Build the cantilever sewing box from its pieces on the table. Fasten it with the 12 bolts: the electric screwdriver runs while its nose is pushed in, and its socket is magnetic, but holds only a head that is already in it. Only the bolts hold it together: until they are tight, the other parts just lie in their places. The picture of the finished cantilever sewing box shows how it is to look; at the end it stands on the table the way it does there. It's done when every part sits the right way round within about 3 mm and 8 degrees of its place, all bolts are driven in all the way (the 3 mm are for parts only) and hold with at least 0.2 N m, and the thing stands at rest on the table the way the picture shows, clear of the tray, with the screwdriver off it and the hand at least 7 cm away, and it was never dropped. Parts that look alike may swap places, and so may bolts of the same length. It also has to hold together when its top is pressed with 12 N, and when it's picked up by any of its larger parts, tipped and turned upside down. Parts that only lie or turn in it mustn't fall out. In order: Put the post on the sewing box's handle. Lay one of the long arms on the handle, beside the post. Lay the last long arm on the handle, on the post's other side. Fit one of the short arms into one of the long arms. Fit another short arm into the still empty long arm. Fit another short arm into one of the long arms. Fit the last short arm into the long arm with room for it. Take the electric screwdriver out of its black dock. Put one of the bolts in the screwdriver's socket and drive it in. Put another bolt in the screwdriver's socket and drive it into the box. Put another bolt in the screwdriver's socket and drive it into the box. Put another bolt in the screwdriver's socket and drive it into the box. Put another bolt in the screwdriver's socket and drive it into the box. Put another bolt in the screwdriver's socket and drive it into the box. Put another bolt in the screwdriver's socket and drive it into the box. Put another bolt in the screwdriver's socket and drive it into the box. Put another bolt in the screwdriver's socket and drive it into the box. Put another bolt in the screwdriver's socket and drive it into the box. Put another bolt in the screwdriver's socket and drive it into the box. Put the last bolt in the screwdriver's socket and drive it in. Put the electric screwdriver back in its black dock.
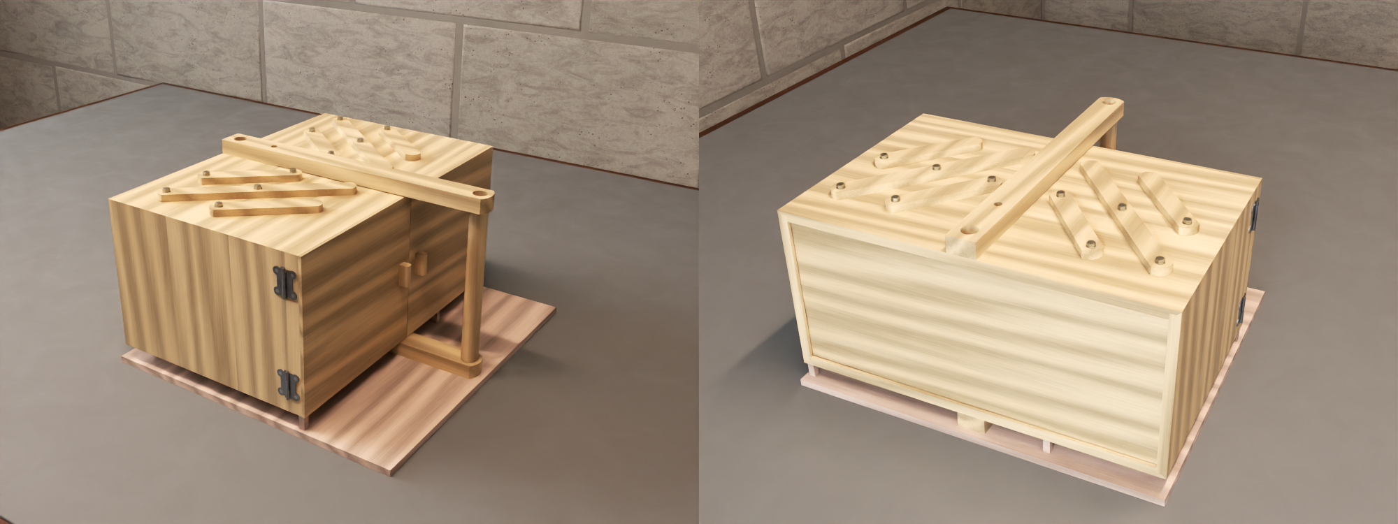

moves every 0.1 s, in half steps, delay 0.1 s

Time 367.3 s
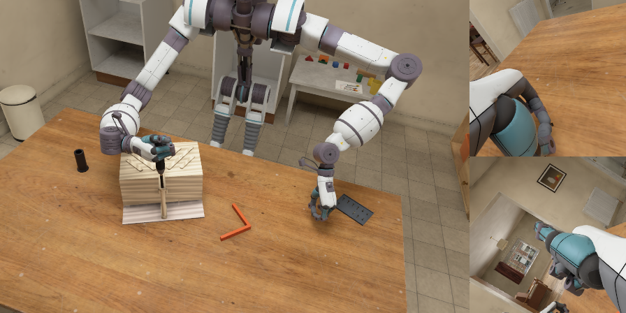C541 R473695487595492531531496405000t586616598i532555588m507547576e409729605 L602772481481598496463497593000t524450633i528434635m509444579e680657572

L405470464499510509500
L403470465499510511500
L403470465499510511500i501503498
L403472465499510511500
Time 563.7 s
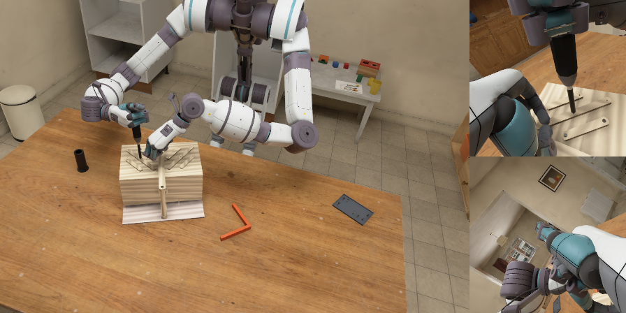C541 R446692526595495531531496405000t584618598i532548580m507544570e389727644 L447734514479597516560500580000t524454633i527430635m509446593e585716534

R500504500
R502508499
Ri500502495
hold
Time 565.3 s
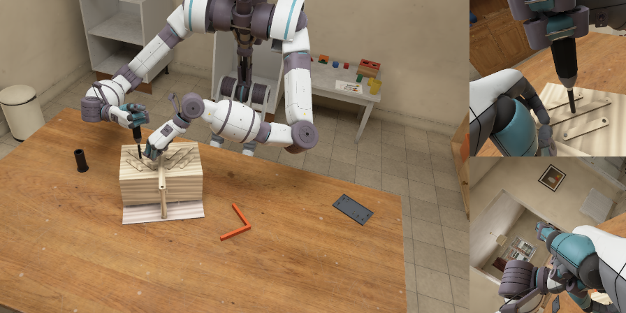C541 R446693526595496531531496405000t584618598i532548580m507544570e391730643 L447734514479597516560500580000t524454633i527430635m509446593e585717533

L529496498495520497500i500499500
R500506500 L542492495493532498500
L559490494491542497500
L574486494491552497500
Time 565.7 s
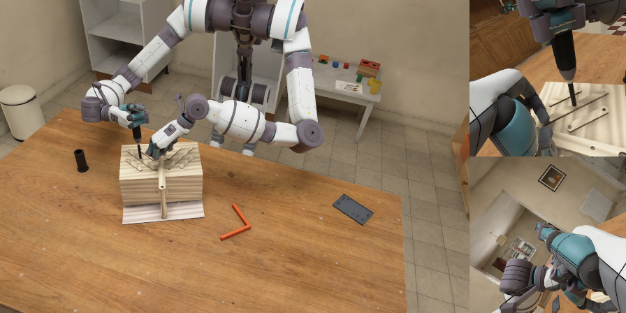C541 R446693526595496531531496405000t584618598i532548580m507545570e391730643 L452734514483597515571502571000t524455633i527428635m509446593e591714532

L584484495488558495500
L592482495488558495500
R499506498 L599480495490558495500
L604480491491556497500
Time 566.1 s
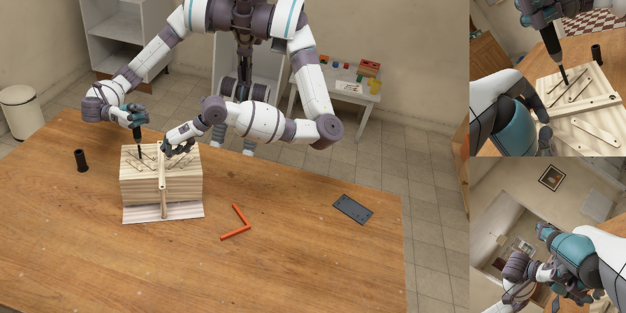C541 R446693526595496531531496405000t584618598i532548579m507544570e392730643 L469731513491599510592504539000t524455633i527428635m509446593e608704530

L604482491493554496500
L603482494492552494500e574450511
L603480494492542494500
R499506498 L606484492494530495500
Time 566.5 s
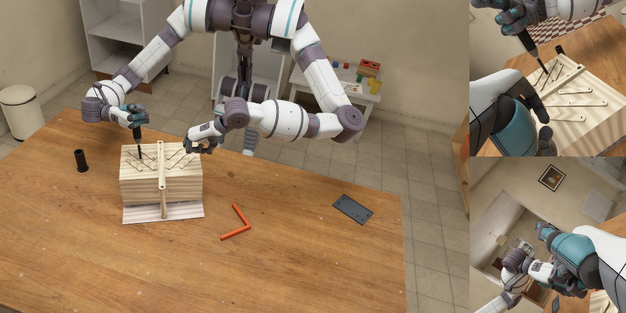C541 R446694526595496531531496405000t584618598i532548579m507544570e392730643 L490727512497600504600503501000t524455633i527428635m509446593e626694532

L609492494497512497500
L611496493498494499500
L610498491500476500500
L608502492502464499500e608452572
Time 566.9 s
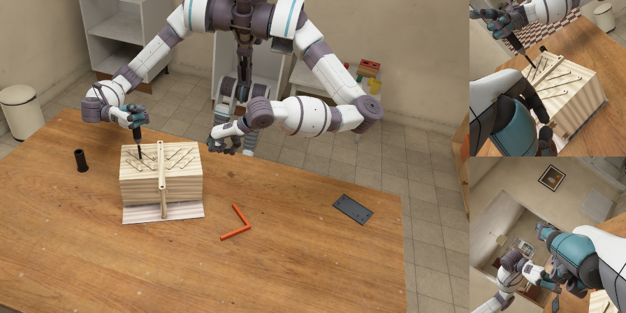C541 R446694526595496531531496405000t584618598i532548579m507544570e392730643 L512724510498600500600502491000t524455633i527428635m509446593e644687540

L606500492502458501500
R498506499 L606500492501456502500
L606500492501456502500
L608498492501456502500
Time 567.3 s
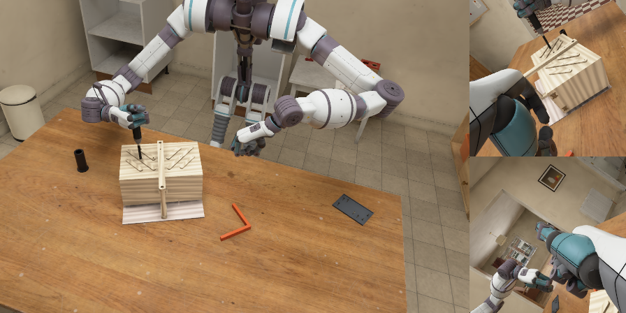C541 R446694526595496531531496405000t584618598i532548579m507544570e392730643 L534724509497600500598503519000t524455633i527428635m509446593e665676556

L608500492501456502500
R499506498 L608500492501456502500
L606502492501456502500
R499506498 L605502495501456502500
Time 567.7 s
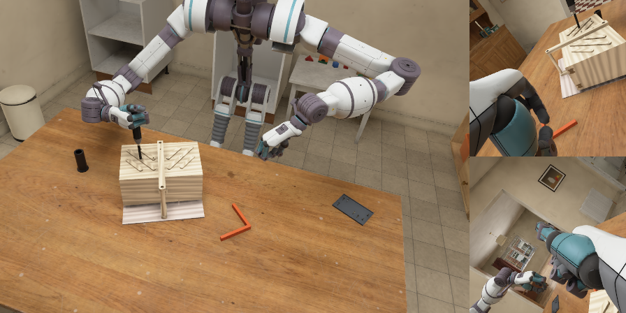C541 R446694526595496531531496405000t584618598i532548579m507544569e392730643 L557724507496600499587504549000t524455633i527428635m509446593e681660574

R499506498i500502495 L606502497501458502500
L606502497501458502500
L608504496501456502500e520412571
L605504495499456502500
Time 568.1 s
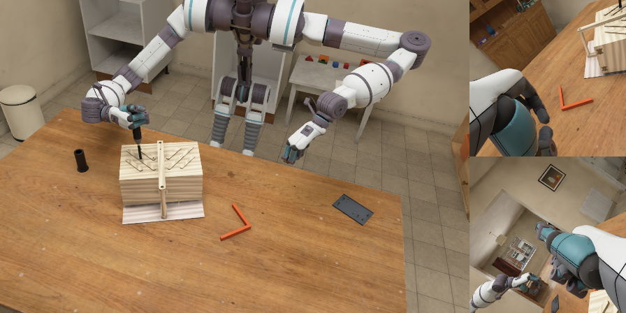C541 R446694526595496531531496405000t584618598i532548579m507544570e392730643 L579724506494600498568505573000t524455633i527428635m509446593e689639590

R499506498 L605510493498456501500
L605516493500456500500
L605522493501454502500
R499506498 L605526495501454502500
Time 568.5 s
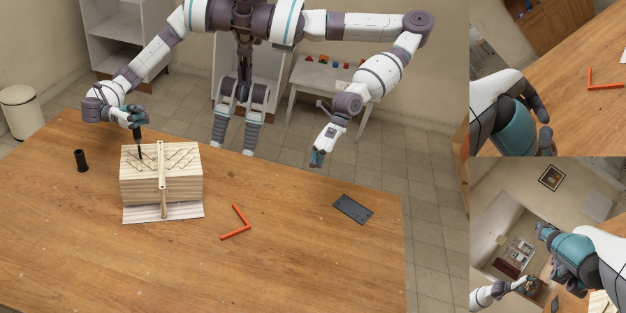C541 R446694526595496531531496405000t584618598i532548579m507544570e392730643 L601726505493600496542506591000t524455633i527428635m509446593e691625603

L603532496501452502500
L603536494500452500500
L598540493500454500500e507514523
L596544492500454500500
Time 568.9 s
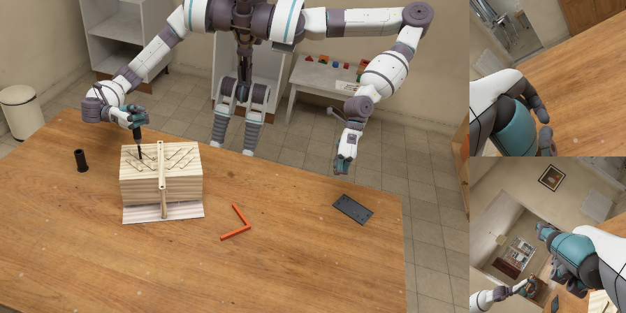C541 R446694526595496531531496405000t584618598i532548579m507544570e392730643 L622732504493600494509506599000t524455633i527428635m509446593e692622611

L589550491501454502500
L584562493502452501500
L578566495500452500500
Ri500502495 L574574496500454500500
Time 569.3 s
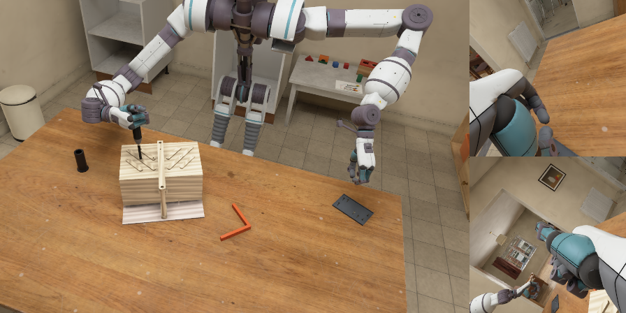C541 R447694526595496532531496405000t584618598i532547578m507544569e392729643 L641742503492599493476505597000t524455633i527428635m509446593e693625612

L572578495500454500500
L570582495500454500500
L561586496502454499500
R499508498 L555586496502456499500
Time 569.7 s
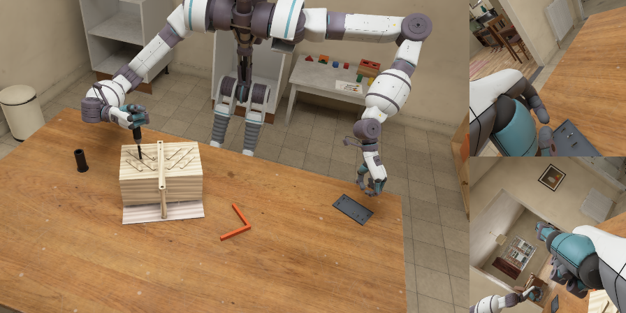C541 R446694526595496531531496405000t584618598i532547579m507544569e392729643 L657757502493599490446505584000t524455633i527428635m509446593e693632607

L543578495502462499500
R499506498 L532566494500470500500
L520548496499480498500
L510530497501490498500
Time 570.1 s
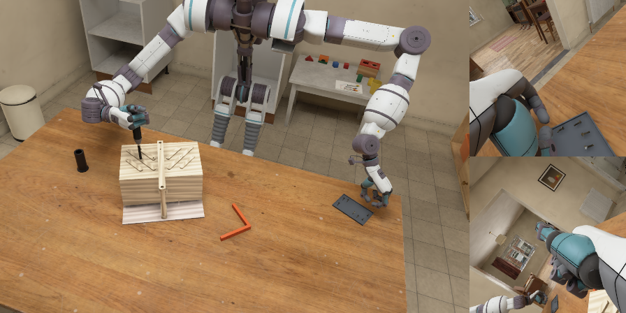C541 R447694526595496531531496405000t584618598i532547579m507544569e392729643 L667773502495599490426503567000t524455633i527428635m509446593e691641598

L501516498
hold
hold
hold
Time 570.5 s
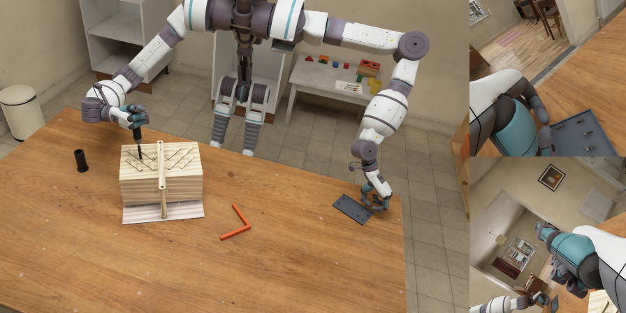C541 R446694526595496531531496405000t584618598i532547579m507544569e392729643 L668777501496599490423503563000t524455633i527428635m509446593e690643595

hold
hold
hold
hold
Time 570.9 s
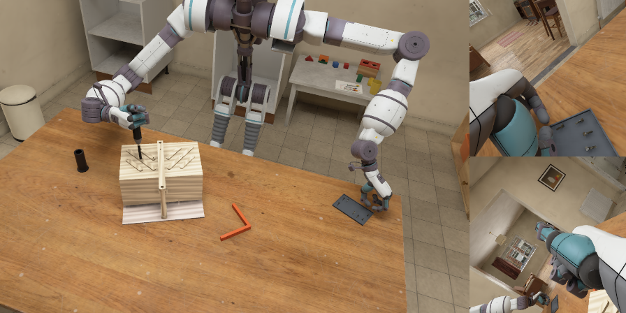C541 R446694526595496531531496405000t584618598i532547579m507544569e392729643 L668777501496599490423503563000t524455633i527428635m509446593e690643595

hold
hold
hold
hold
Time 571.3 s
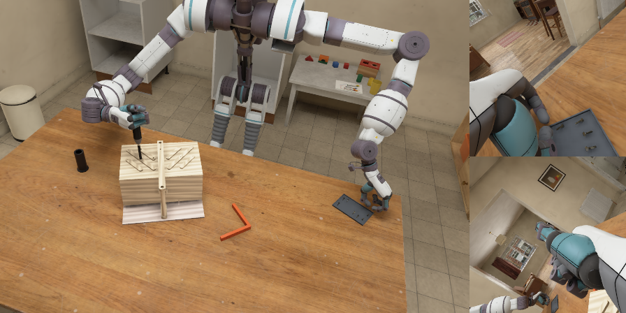C541 R446694526595496531531496405000t584618598i532547579m507544569e392729643 L668777501496599490423503563000t524455633i527428635m509446593e690643595

hold
hold
hold
L498504494
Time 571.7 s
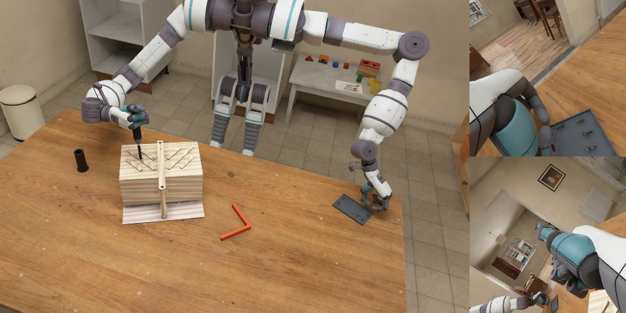C541 R446694526595496531531496405000t584618598i532547579m507544569e392729643 L668777501496599490423503563000t524455633i527428635m509446593e690643595

L497508490
L495516485
L496520480
L497522482
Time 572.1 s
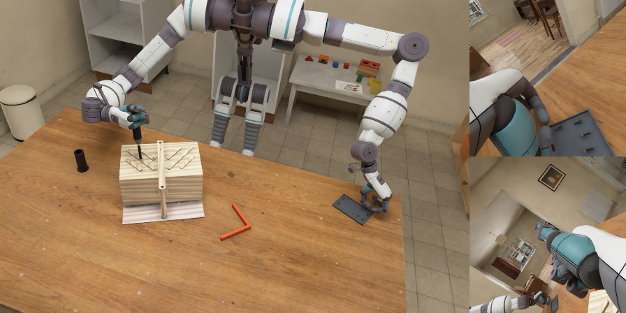C541 R446694526595496531531496405000t584618598i532547579m507544569e392729643 L668779500496599490423503563000t524455633i527428635m509446593e690645593

L498518488
L498514494
L499510496
L499508498
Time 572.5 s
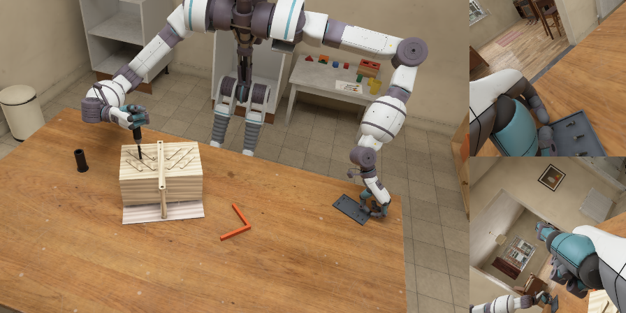C541 R447694526595496531531496405000t584618598i532547579m507544569e392729643 L667783497496599490423503563000t524455633i527428635m509446593e689648590

L500506500
L497504503
L493502504
L491502505
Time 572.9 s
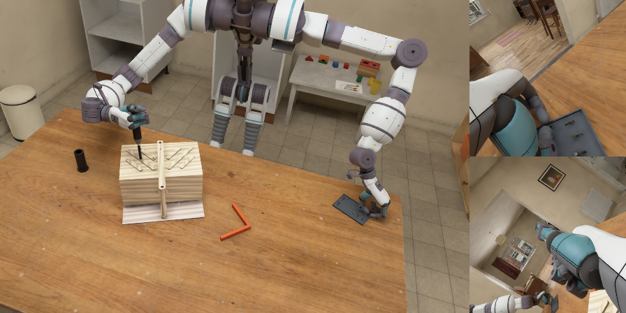C541 R447694526595496531531496405000t584618598i532547579m507544569e392729643 L667784497496599490423503563000t524455633i527428635m509446593e688649589

L489502505
L490502507
L492504507
L494504506
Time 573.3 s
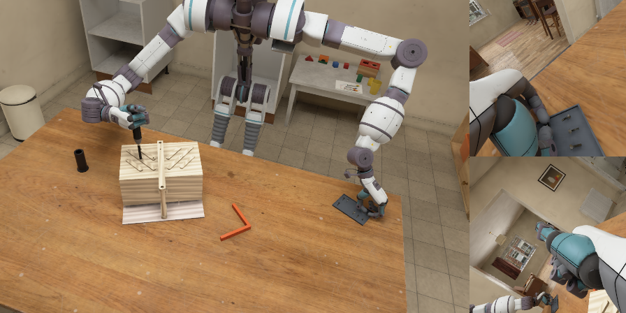C541 R446694526595496531531496405000t584618598i532547579m507544569e392729643 L665784499496599490423503564000t524455633i527428635m509446593e688649589

L491502505
L491502505
L493500504
L497496503
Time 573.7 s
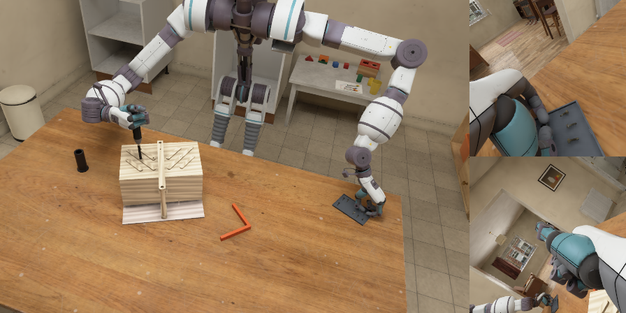C541 R447694526595496531531496405000t584618598i532547579m507544569e392729643 L664784500496599490423503563000t524455633i527428635m509446593e688649589

L498492501t500498500i500502500
L501486502i500502499m500500499
L502480506t500496498i500504498m500500496
L505476511t500496498m500501496
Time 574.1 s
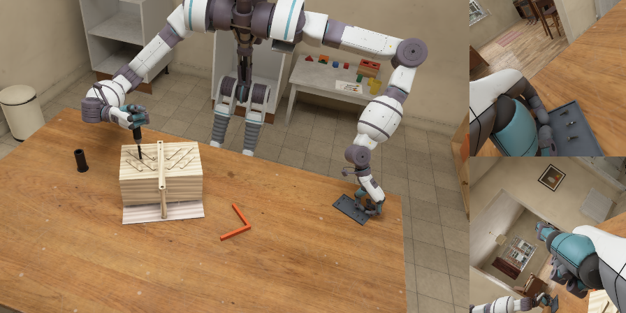C541 R446694526595496531531496405000t584618598i532547579m507544569e392729643 L663783501496599490423503564000t524454633i527429635m509446593e689648590

L507476515t500500501i500499501m500500501
L509480516
L506486513
L502494506
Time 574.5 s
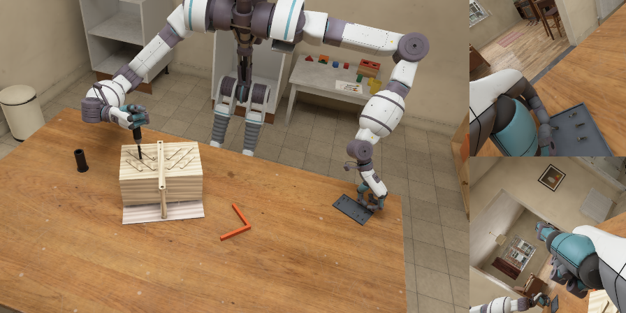C541 R446694526595496531531496405000t584618598i532547579m507544569e392729643 L665778503496599490423504563000t524453633i527430635m509446592e690644594

Lt500501500
hold
hold
hold
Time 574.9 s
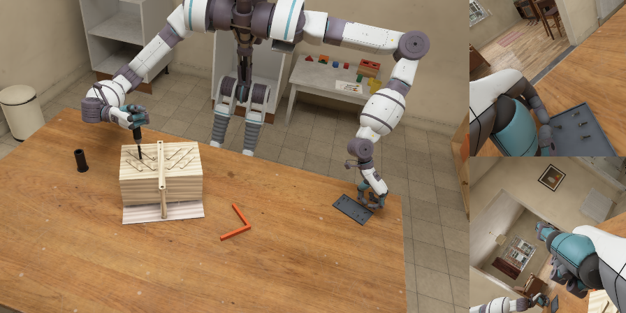C541 R446694526595496531531496405000t584618598i532547579m507544569e392729643 L665777504496599490423503563000t524454633i527429635m509446593e690643595

hold
hold
hold
hold
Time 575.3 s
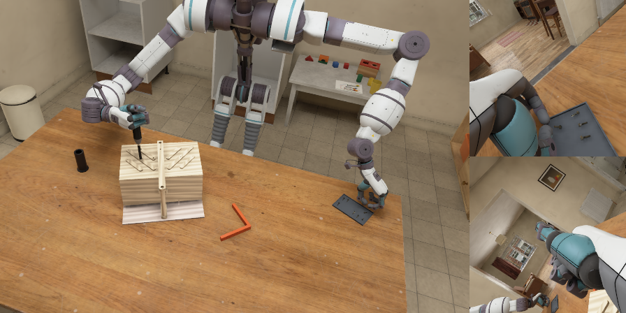C541 R446694526595496531531496405000t584618598i532547579m507544569e392729643 L665777504496599490423503563000t524454633i527429635m509446593e690643595

hold
hold
hold
hold
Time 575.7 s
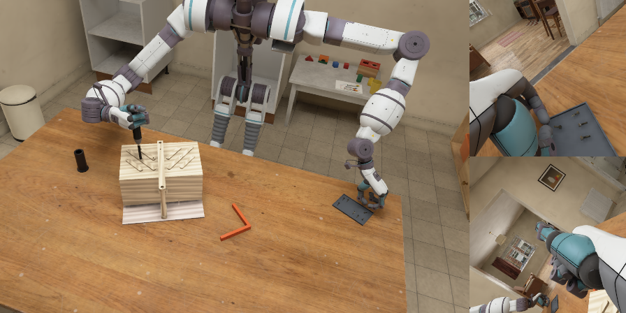C541 R446694526595496531531496405000t584618598i532547579m507544569e392729643 L665777504496599490423503563000t524454633i527429635m509446593e690643595

hold
hold
L499502498t500503500i499497500
L500506494500506500500
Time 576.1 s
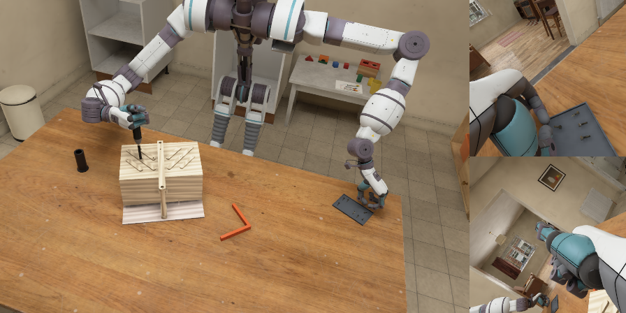C541 R446694526595496531531496405000t584618598i532547579m507544569e392729643 L665777504496599490423503563000t524454633i527429635m509446593e690643595

L503512489500512500500t500503500
L504516484500518500500i500499500
L502518485500520500500
L501518489500516500500
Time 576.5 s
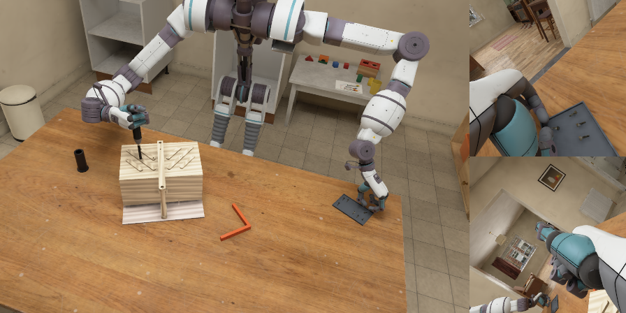C541 R446694526595496531531496405000t584618598i532547579m507544569e392729643 L665779502495599490428503569000t524457633i527426635m509446593e690644594

L500518494
L501514496498504501500
L499512498
hold
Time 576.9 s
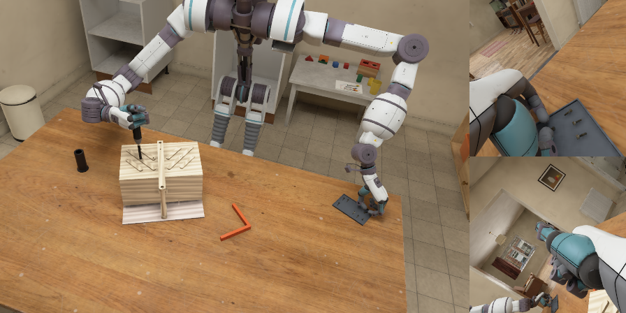C541 R446694526595496531531496405000t584618598i532547579m507544569e392729643 L666783501495599491433503574001t524457633i527426635m509446593e690645593

L498504501
L497502503
L494502506
L492502507
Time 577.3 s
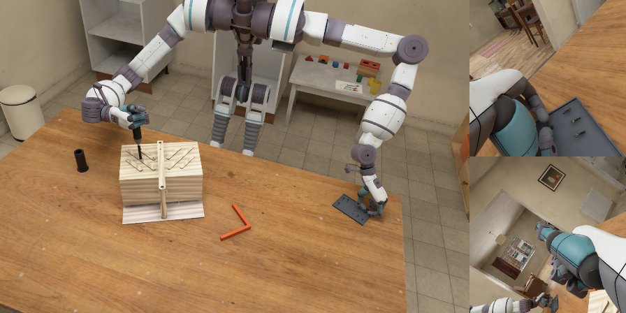C541 R446694526595496531531496405000t584618598i532547579m507544569e392729643 L665784501494599490434504575001t524457633i527426635m509446593e690646592

L492502507
L492504507
L494504506
L494502506
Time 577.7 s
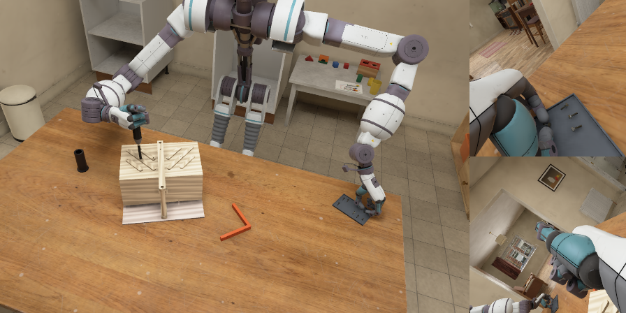C541 R446694526595496531531496405000t584618598i532547579m507544569e392729643 L664784503494599490434504575001t524457633i527426635m509446593e690646593

L492502507
L492502507
L494502506
L497498503
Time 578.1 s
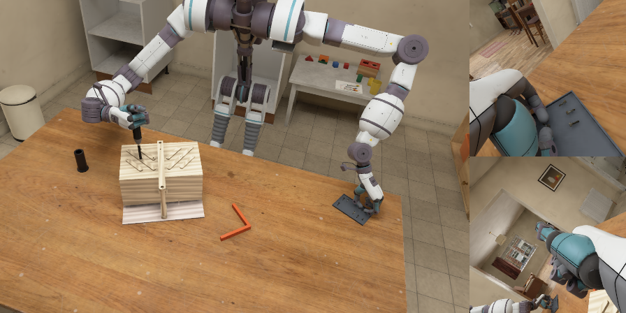C541 R446694526595496531531496405000t584618598i532547579m507544569e392729643 L662784504495599490434504575001t524457633i527427635m509446593e690646593

L499492502t500497500i500503501
L501484502t500498499i500501499
L504478505t500495498i500503498m500500497
L508476512t501495498i501504498m500501496e508484525
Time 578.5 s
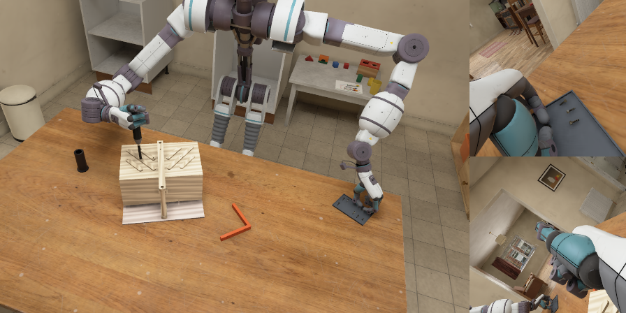C541 R447694526595496531531496405000t584617598i532547579m507544569e392729643 L662783505495599490434504575000t524455633i527428636m509446593e690644594

L511478515
L510482514t500498500i500502500m500500496
L507488508t500499500i500501500m500500496
Lt499503502i499498502m499499505
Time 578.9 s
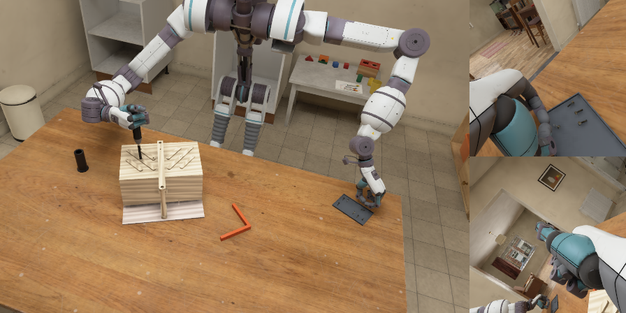C541 R446694526595496531531496405000t584617598i532547579m507544569e392730643 L664778508495599490434504575000t525451631i528432634m509447588e691641598

hold
hold
hold
hold
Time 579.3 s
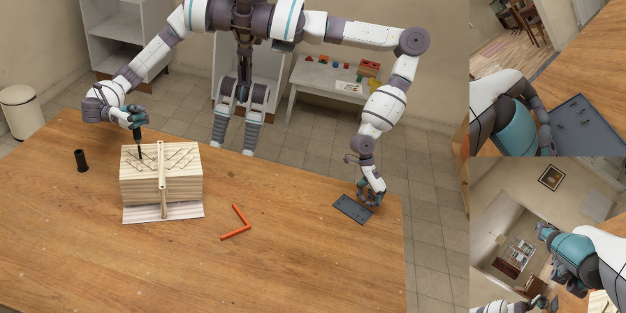C541 R446694526595496531531496405000t584617598i532547579m507544569e392730643 L664778508494599490434504575000t524454633i527430636m508446593e691640599

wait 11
Lt500501500i500499500
L495496497502504499500
L489492493506510500500
L477482486511522501500t500501500
L465474481516532504500
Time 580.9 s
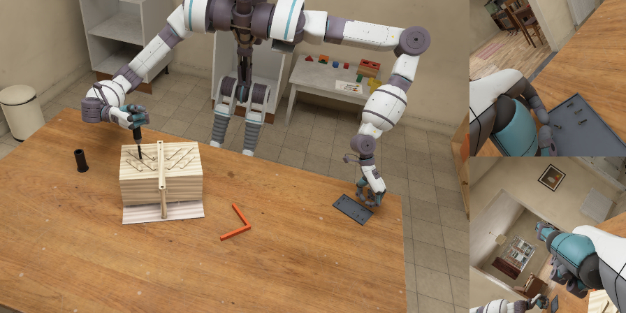C541 R446694526595496531531496405000t584617598i532547579m507544569e392730643 L663776507494600493437502578000t524454633i527429636m508446593e691640599

L452466479521544506500
L444464480521550508500
L446468481519552513500
L454476487514550517500
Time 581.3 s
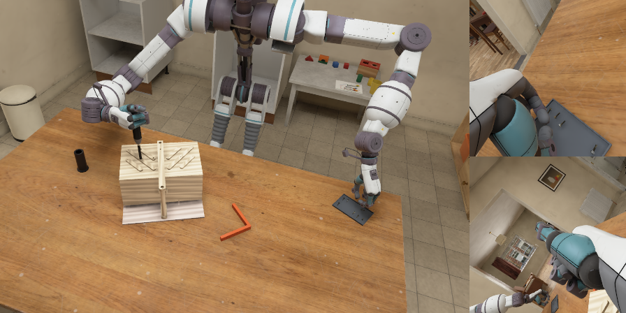C541 R446694526595496531531496405000t584617598i532547579m507544569e392730643 L652770504491599509465488593000t524455633i527429636m508446593e691637600

L472488492506546519500
L494504495497540518500
L516516497490534516500
L540526500484526509500
